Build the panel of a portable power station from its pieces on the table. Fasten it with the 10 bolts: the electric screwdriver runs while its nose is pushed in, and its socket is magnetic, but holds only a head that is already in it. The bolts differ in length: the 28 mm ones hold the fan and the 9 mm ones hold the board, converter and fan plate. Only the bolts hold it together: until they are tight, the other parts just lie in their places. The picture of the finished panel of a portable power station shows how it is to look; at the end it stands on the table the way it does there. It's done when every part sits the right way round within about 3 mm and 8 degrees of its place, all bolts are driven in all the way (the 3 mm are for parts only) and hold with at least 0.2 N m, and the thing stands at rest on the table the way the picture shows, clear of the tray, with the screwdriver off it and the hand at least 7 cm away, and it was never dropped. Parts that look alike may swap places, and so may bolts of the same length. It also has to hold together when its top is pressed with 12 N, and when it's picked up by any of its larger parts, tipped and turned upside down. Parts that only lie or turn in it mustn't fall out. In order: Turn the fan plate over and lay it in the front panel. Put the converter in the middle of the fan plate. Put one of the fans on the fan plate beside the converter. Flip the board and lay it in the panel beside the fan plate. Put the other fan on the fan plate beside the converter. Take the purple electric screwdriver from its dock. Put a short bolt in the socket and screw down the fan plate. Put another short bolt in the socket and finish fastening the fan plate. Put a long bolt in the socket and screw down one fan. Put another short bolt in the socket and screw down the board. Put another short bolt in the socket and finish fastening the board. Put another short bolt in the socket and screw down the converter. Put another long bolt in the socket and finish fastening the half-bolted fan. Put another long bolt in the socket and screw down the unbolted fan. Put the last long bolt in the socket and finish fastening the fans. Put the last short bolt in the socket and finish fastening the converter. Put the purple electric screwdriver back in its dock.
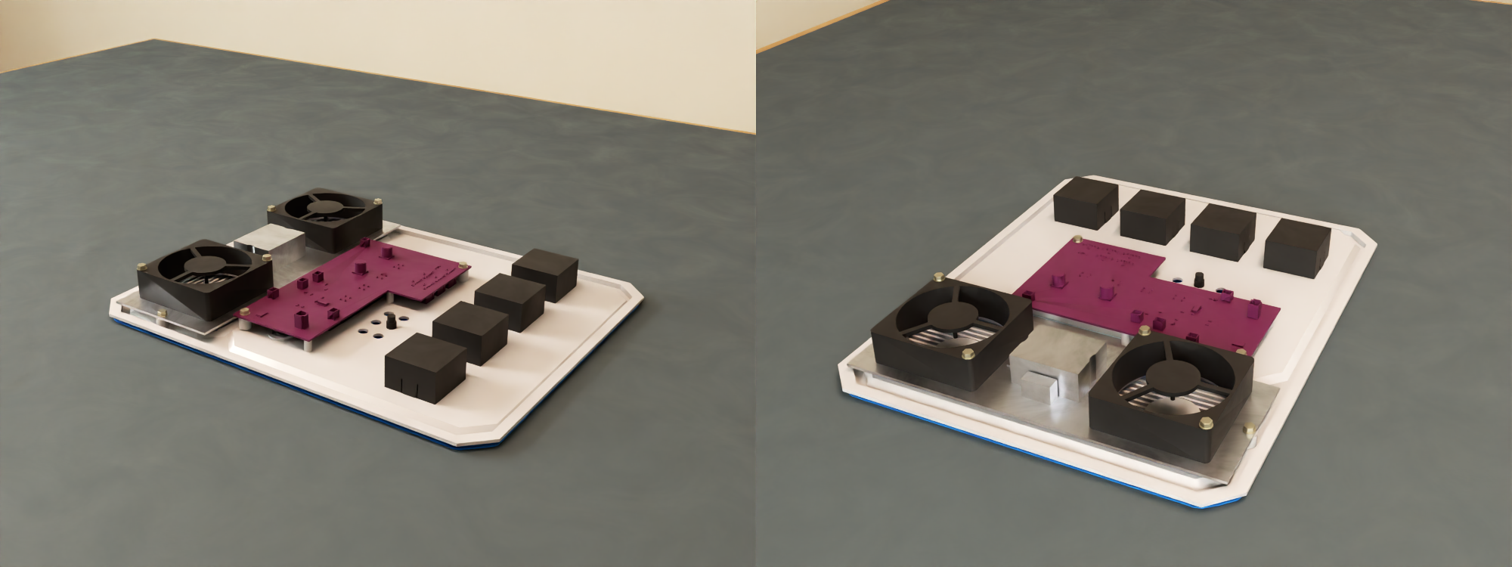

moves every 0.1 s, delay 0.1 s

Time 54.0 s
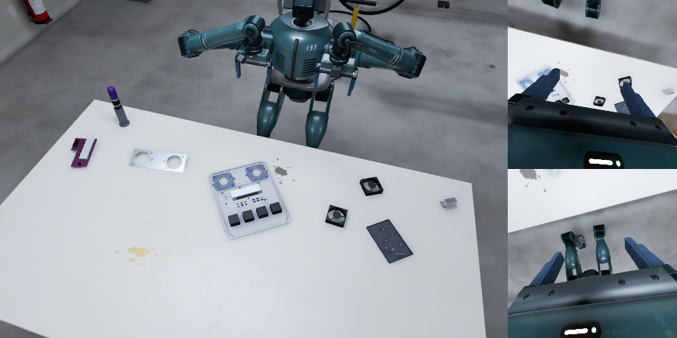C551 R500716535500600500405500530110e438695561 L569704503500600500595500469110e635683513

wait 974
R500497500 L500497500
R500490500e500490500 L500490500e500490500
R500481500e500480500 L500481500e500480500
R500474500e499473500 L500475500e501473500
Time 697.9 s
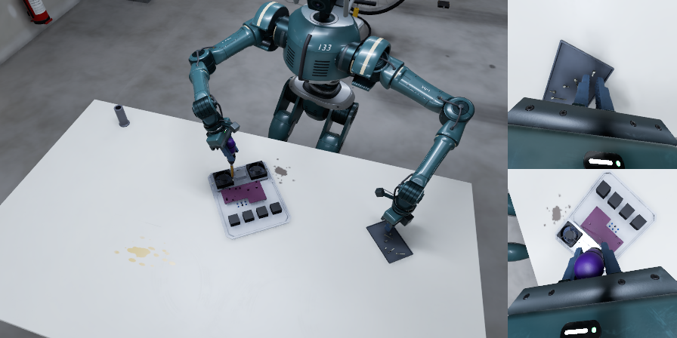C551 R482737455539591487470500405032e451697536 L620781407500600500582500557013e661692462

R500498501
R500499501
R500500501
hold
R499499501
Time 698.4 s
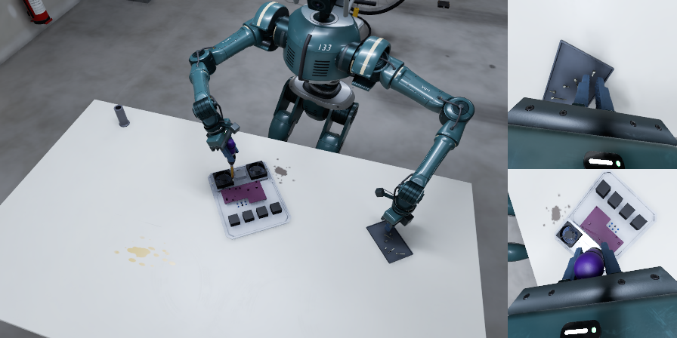C551 R482738455539591487470500405032e451698535 L620781406500600500582500557013e661692462

R499499502
hold
R500497502
hold
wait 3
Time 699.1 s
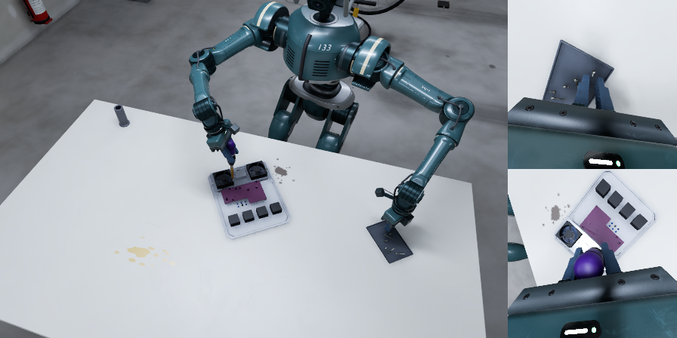C551 R482738455539591487470500405032e451698536 L620781407500600500582500557013e661692462

hold
hold
hold
hold
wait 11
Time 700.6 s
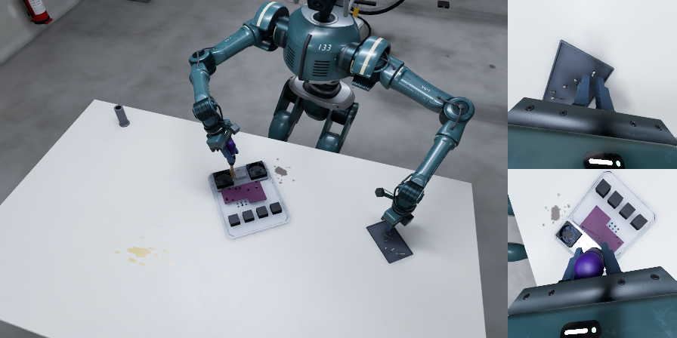C551 R482738455539591487470500405032e451698536 L620781406500600500582500557013e661692462

hold
hold
hold
hold
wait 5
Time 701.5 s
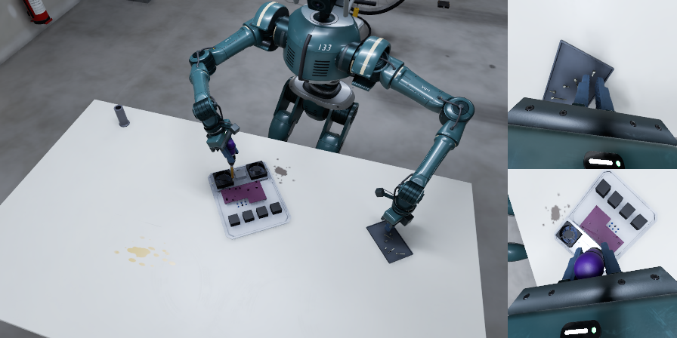C551 R482738455539591487470500405032e451698536 L620781406500600500582500557013e661692462

hold
hold
hold
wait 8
R500499501 L500498501500504500500
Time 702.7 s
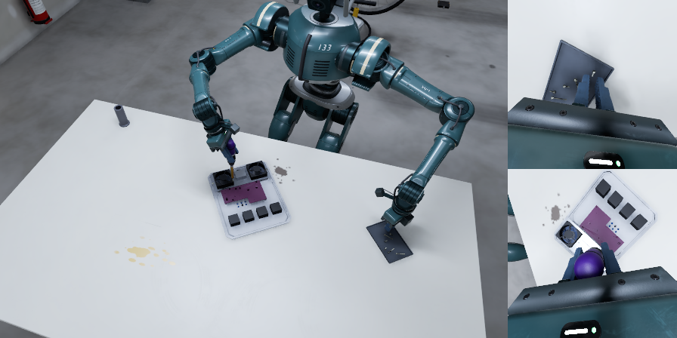C551 R482738455539591487470500405032e451698536 L620781406500600500582500557013e661692462

R500503501 L499500501500509500500e497496497
R499506502 L499502501500510500500
R499505502 L498501501499508500500
R499502503 L499499502499505500500
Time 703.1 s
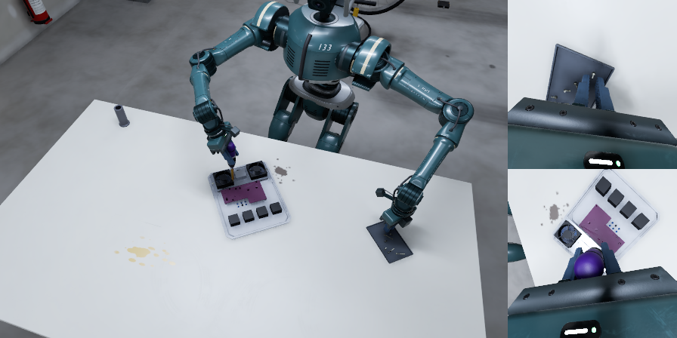C551 R482741455539591488470500405032e452699536 L620783406500600501588500548013e660692461

R500501503 L499499502
hold
R500497503 L500499502
R499497503
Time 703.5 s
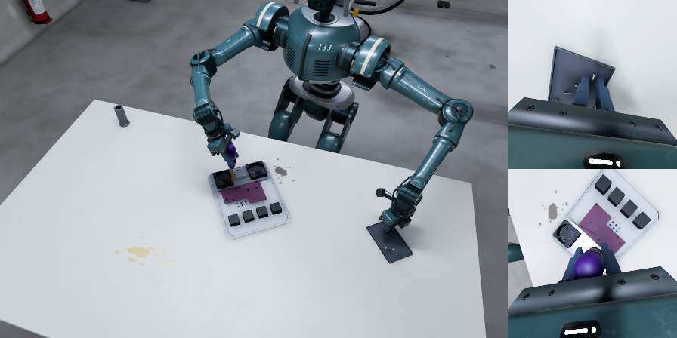C551 R482743455539591488470500405032e452700536 L619783406500600500589500545013e660693461

L500499502499500500495
R499498503
R499498502
R500499501
